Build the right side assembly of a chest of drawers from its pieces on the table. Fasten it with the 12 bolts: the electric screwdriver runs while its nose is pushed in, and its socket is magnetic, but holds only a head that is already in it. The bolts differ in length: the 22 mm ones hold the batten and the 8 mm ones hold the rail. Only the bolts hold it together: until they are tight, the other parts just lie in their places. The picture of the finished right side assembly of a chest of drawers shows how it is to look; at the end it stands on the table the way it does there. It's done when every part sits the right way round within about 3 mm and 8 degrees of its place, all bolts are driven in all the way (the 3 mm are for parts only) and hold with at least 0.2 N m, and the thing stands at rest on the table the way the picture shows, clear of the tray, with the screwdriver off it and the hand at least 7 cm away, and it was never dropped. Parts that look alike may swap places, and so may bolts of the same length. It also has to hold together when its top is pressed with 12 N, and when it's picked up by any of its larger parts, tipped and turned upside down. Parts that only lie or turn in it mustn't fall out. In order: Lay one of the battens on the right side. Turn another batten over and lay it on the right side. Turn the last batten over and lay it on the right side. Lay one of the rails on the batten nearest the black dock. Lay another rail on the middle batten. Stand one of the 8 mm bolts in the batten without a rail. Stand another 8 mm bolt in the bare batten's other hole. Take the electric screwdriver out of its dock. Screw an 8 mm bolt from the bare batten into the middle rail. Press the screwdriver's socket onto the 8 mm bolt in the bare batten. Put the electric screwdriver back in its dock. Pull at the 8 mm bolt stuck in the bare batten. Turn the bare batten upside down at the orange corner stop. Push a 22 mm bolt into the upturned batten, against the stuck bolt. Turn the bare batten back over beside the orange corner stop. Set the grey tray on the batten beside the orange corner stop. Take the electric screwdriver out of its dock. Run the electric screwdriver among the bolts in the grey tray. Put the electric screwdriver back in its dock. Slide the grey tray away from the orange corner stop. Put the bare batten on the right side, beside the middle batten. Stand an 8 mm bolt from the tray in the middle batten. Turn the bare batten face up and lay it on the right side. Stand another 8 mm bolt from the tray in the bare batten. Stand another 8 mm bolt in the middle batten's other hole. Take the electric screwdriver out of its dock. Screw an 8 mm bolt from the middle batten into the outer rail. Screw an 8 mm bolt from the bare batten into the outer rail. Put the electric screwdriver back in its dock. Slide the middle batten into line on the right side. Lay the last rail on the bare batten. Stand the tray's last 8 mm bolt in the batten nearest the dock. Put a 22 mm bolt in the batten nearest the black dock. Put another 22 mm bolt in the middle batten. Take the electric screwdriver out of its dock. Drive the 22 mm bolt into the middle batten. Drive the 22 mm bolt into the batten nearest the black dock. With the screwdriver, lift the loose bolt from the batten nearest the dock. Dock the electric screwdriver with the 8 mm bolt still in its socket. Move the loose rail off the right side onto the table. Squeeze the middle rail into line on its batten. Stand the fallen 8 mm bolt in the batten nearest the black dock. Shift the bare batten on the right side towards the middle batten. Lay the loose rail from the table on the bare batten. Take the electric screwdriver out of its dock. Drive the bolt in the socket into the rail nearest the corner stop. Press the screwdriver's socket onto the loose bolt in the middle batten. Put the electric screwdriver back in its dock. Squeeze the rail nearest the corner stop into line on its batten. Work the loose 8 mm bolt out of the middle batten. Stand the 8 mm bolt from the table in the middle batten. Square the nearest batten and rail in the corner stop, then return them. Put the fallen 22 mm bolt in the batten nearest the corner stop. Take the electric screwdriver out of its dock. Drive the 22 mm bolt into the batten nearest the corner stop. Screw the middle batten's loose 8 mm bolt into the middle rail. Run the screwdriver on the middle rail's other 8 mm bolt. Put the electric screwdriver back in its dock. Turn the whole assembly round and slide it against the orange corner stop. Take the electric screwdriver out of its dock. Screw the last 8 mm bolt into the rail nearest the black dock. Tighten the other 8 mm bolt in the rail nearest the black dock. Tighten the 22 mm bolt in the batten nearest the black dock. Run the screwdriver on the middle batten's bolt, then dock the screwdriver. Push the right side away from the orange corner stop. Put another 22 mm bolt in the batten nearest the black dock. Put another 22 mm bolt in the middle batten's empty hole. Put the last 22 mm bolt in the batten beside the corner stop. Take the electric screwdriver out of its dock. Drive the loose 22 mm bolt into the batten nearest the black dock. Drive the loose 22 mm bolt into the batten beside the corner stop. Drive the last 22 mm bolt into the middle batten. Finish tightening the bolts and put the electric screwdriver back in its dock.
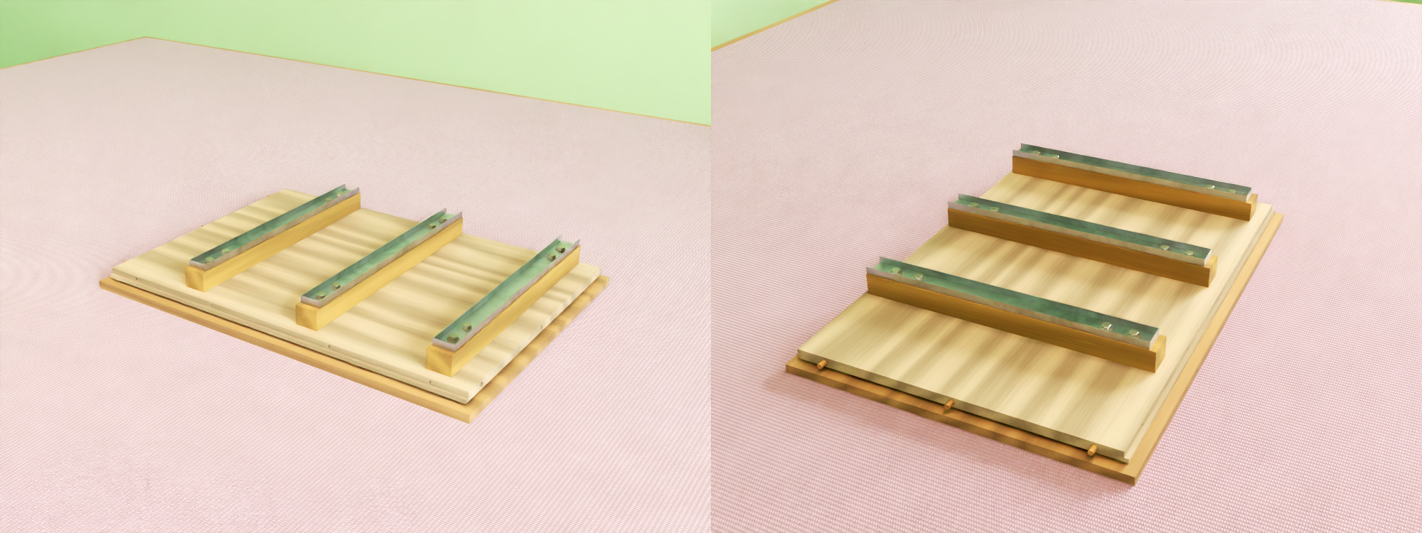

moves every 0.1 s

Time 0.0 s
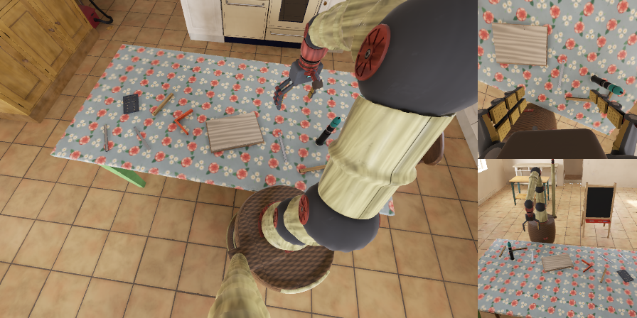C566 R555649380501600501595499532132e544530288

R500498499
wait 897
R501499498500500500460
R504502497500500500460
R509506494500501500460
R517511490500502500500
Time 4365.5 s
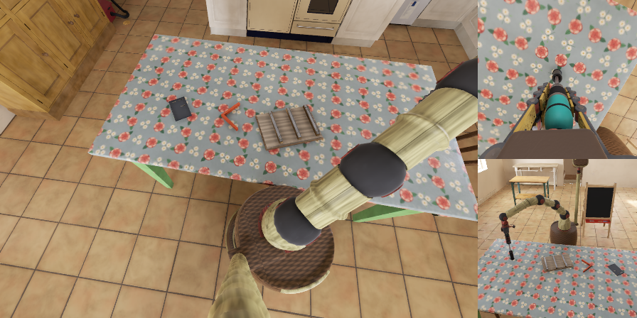C566 R693652375501600500522500403034e608565314

R499477498
R499483499
R499487499
hold
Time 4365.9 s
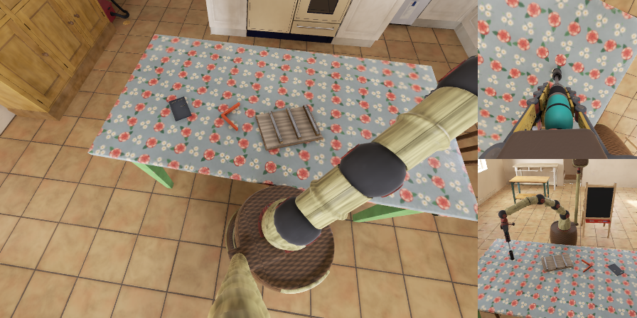C566 R693647375501600500522500403034e608564313

hold
hold
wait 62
R498497499
R493498499
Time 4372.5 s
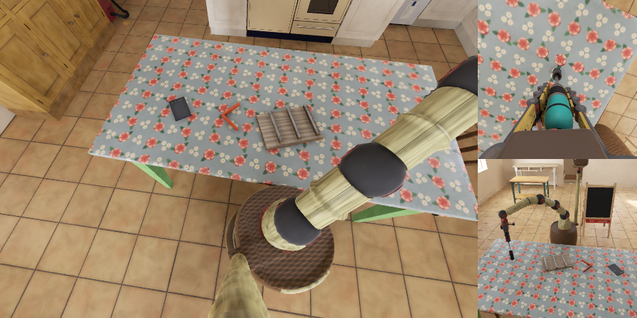C566 R692647375501600500522500403034e608564313

R485499499
R475499498
R465500498
R455503497
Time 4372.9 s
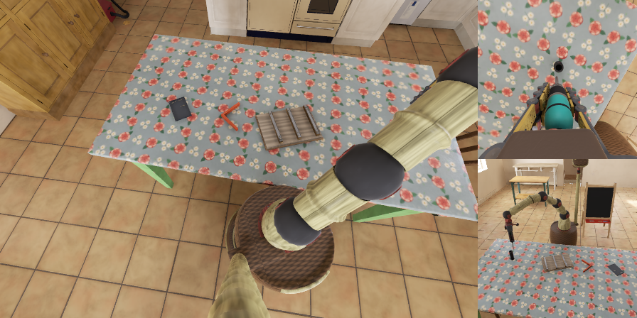C566 R680648375501600500522500403034e601557311

R449505498
R448505497
R448504497
R448505496
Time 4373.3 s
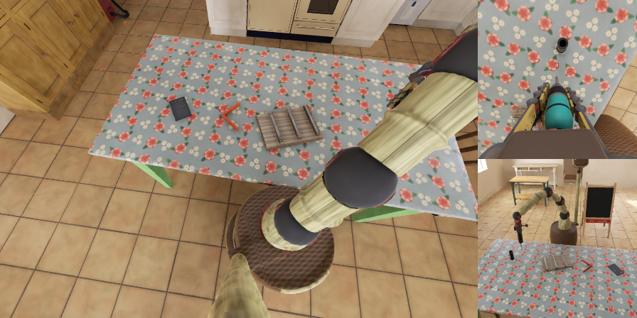C566 R659652374502600500522500403034e588547307

R448506496
R447506497499500501500
R446505497
R448505497
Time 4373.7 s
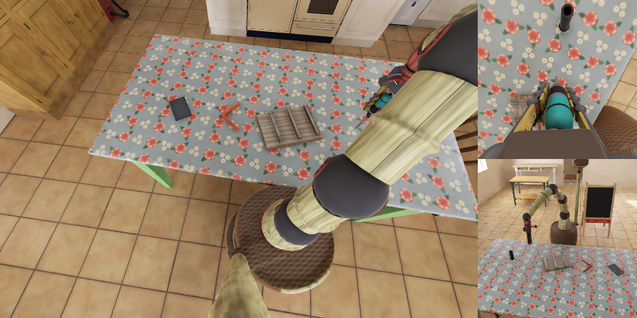C566 R636656373501600499522499403034e575541303

R449505496
R449503496
R447503495
R447505496
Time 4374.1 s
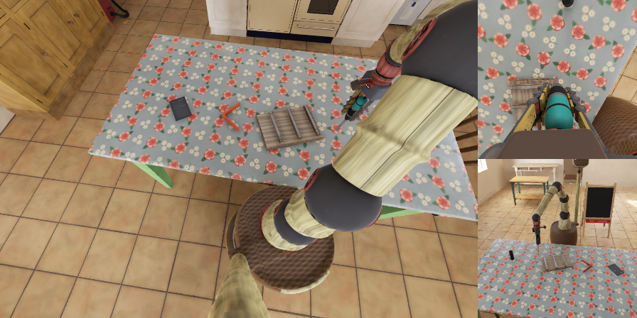C566 R615659372501600499522499403034e565537298

R447506497
R448506497
R448505497
R448504497
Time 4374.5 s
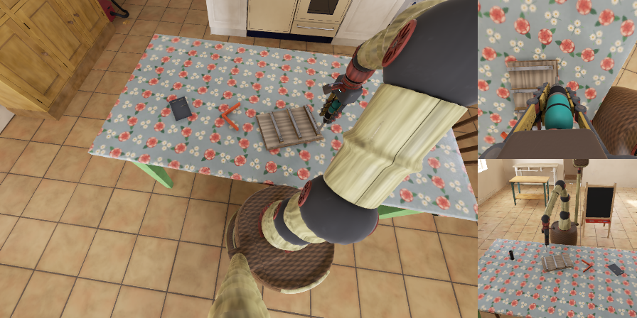C566 R592662371501600499522499403034e556534294

R448504497
R448505497499500501500
R448506497
R450506497
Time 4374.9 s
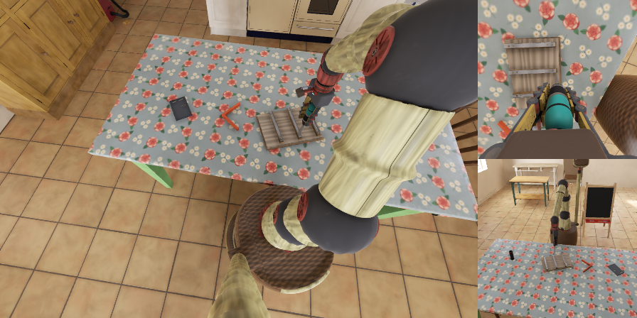C566 R573665371501600498522498403034e549533291

R455506496
R463506497
R473505499
R485504501
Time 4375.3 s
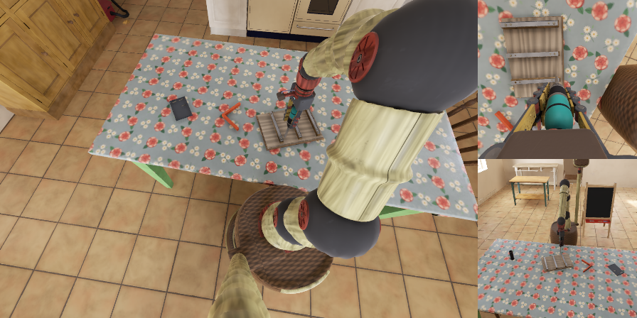C566 R556669370501600498523498403034e545533291

R494503502
R498501501
R499499500500500501500
R500498499
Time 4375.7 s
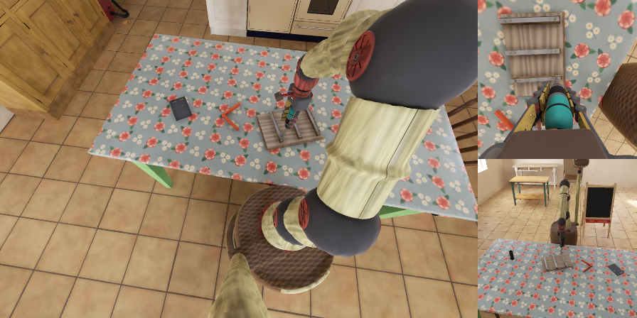C566 R555670370500600498523498403034e545534292

hold
hold
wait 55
R499498499
hold
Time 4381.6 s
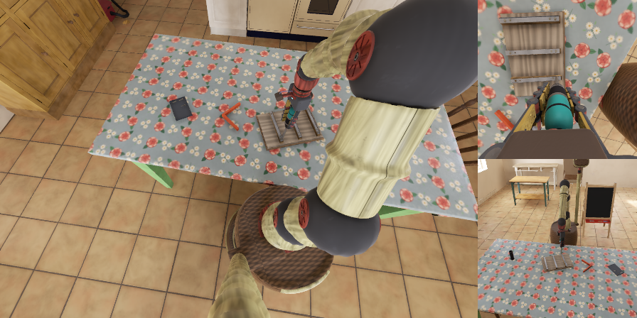C566 R555670370500600498523498403034e545534292

R498499498
R497500497
R497500497
R498500498
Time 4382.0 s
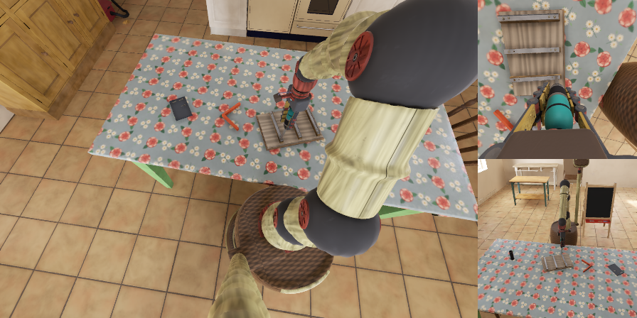C566 R554671370500600498523498403034e545534292

hold
R499500498
hold
R500500499
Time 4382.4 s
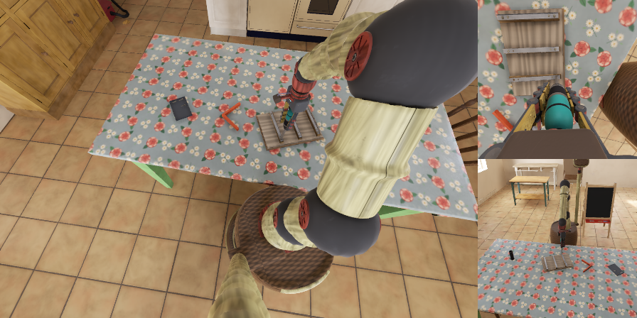C566 R554672369500600498523498403034e545534293

R500498499
hold
hold
hold
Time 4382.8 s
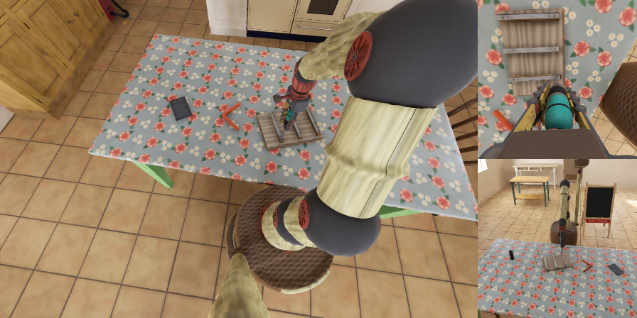C566 R554672369500600498523498403034e545534293

hold
hold
hold
hold
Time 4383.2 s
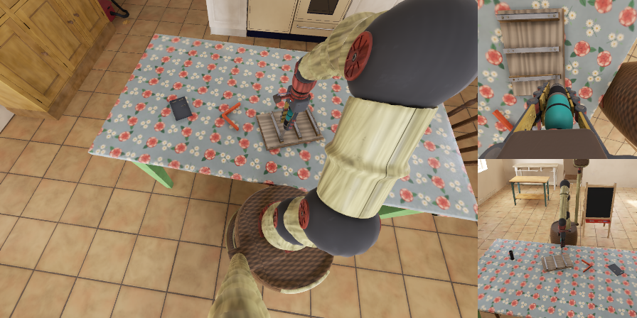C566 R554672369500600498523498403034e545534293

hold
hold
hold
hold
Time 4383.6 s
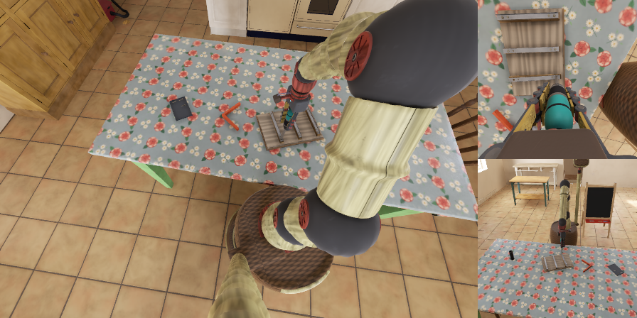C566 R554672369500600498523498403034e545534293

hold
hold
hold
hold
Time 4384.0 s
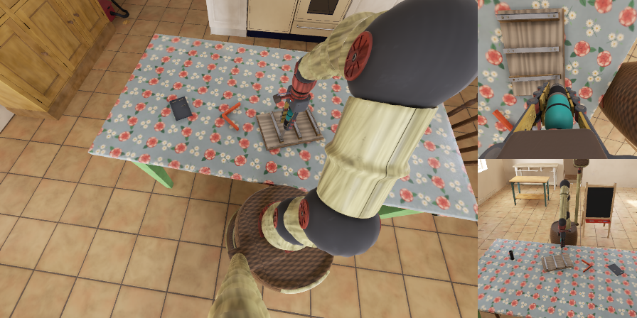C566 R554672369500600498523498403034e545534293

hold
hold
hold
hold
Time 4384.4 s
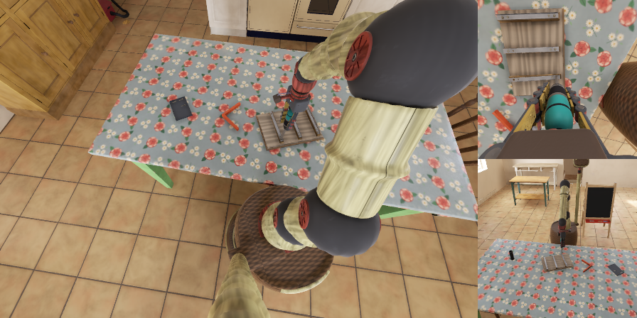C566 R554672369500600498523498403034e545534293

hold
hold
hold
hold
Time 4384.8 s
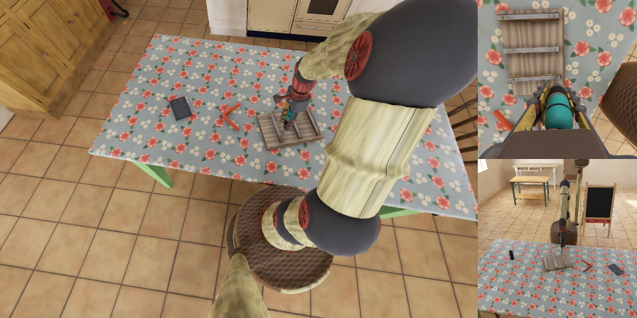C566 R554672369500600498523498403034e545534293

hold
hold
hold
hold
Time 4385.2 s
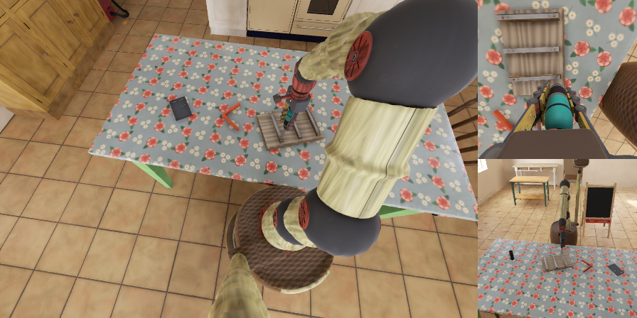C566 R554672369500600498523498403034e545534293

hold
hold
hold
hold
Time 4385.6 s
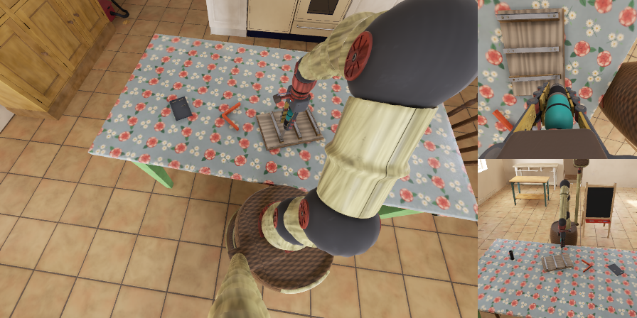C566 R554672369500600498523498403034e545534293

hold
hold
hold
hold
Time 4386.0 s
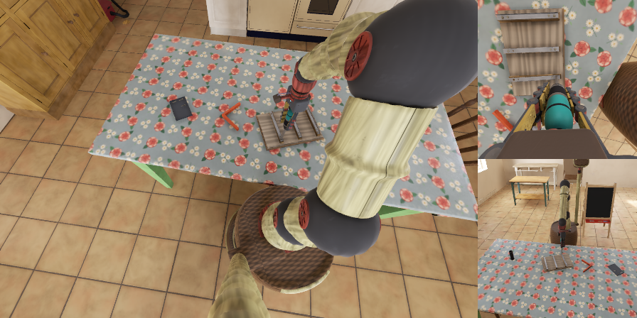C566 R554672369500600498523498403034e545534293

hold
hold
hold
hold
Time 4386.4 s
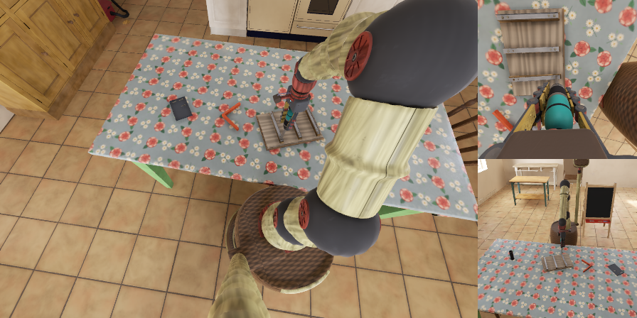C566 R554672369500600498523498403034e545534293

hold
hold
hold
hold
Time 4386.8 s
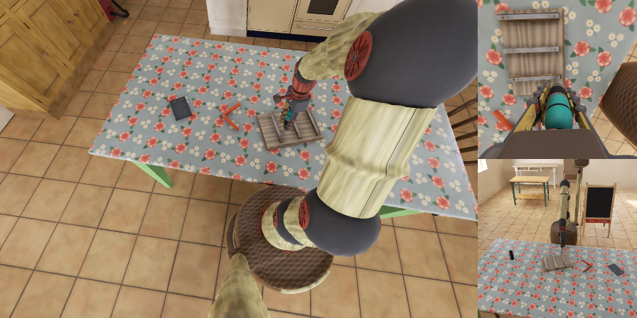C566 R554672369500600498523498403034e545534293

hold
hold
hold
hold
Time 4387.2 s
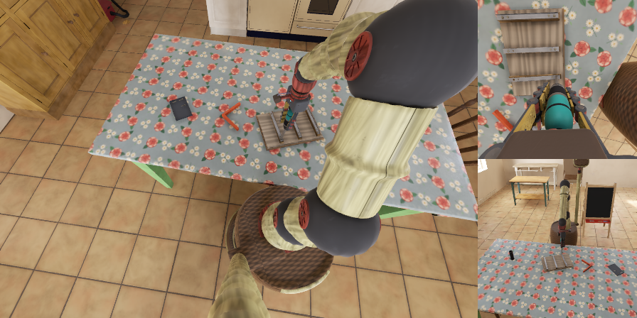C566 R554672369500600498523498403034e545534293

hold
hold
hold
hold
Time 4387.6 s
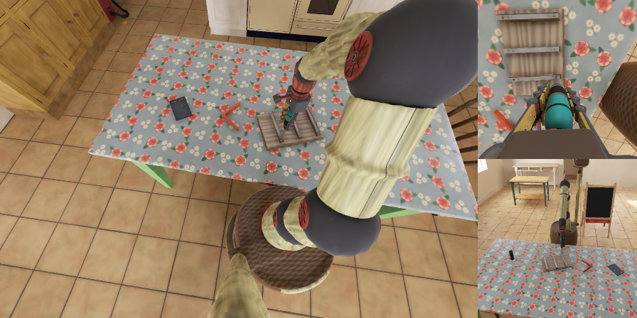C566 R554672369500600498523498403034e545534293

hold
hold
hold
hold
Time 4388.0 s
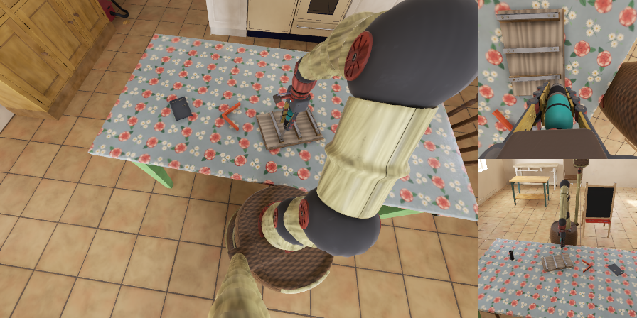C566 R554672369500600498523498403034e545534293

hold
hold
hold
hold
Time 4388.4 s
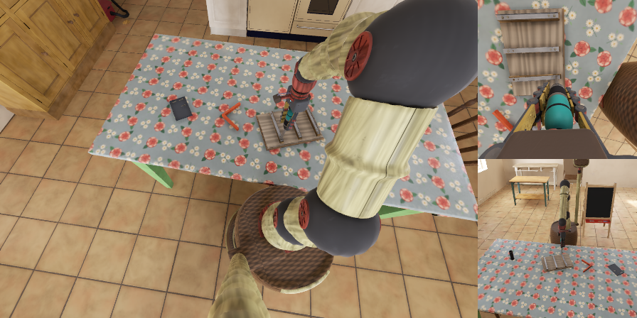C566 R554672369500600498523498403034e545534293

hold
hold
R500499499
R500500498
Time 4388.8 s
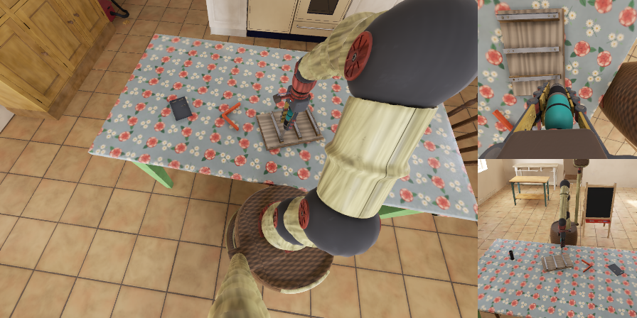C566 R554672369500600498523498403034e545534293

R500502498
hold
hold
R500502498
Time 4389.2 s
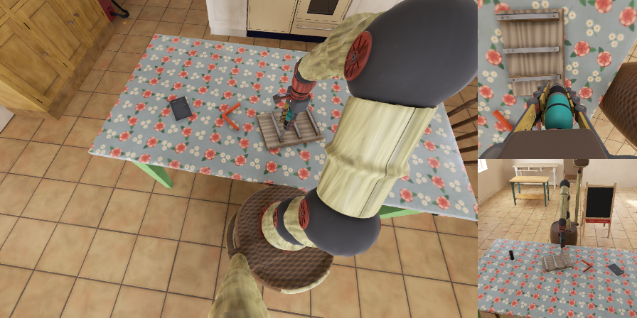C566 R554672369500600498523498403034e545534293

hold
hold
R500501499
R500501498
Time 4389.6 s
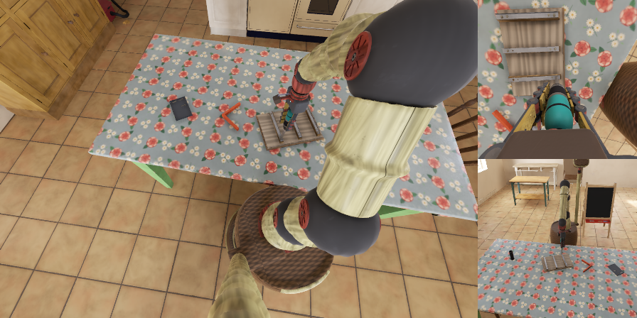C566 R554673369500600498523498403034e545534293

R500502498
hold
R500502499
hold
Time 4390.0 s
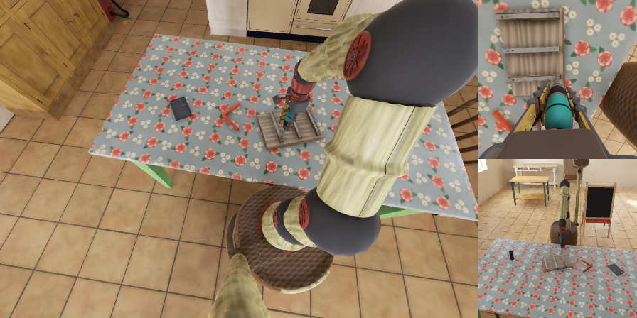C566 R554673369500600498523499403034e545534294

hold
R500502498
hold
R500502498
